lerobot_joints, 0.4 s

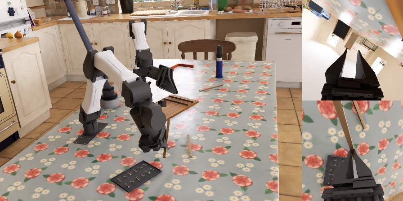R joints -33 32 79 63 70 56, 454 -447 837, 27 23 -94, 96 0 28, 9. L joints 62 15 112 -7 140 46, 386 -76 888, 94 -13 -32, 0 93 -36, 30. Camera 767 -1321 1389, -34 86 -38, 94 34 -7
{"right_j1.pos": -33.0, "right_j2.pos": 31.7, "right_j3.pos": 78.6, "right_j4.pos": 63.2, "right_j5.pos": 70.3, "right_j6.pos": 56.2, "right_grip.pos": 12, "left_j1.pos": 62.0, "left_j2.pos": 15.4, "left_j3.pos": 111.9, "left_j4.pos": -7.1, "left_j5.pos": 140.3, "left_j6.pos": 46.4, "left_grip.pos": 40}

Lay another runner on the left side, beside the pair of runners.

{"right_j1.pos": -24.5, "right_j2.pos": 29.9, "right_j3.pos": 82.2, "right_j4.pos": 63.7, "right_j5.pos": 65.7, "right_j6.pos": 66.4, "right_grip.pos": 7, "left_j1.pos": 65.4, "left_j2.pos": 17.3, "left_j3.pos": 113.4, "left_j4.pos": -21.1, "left_j5.pos": 147.8, "left_j6.pos": 50.3, "left_grip.pos": 40}
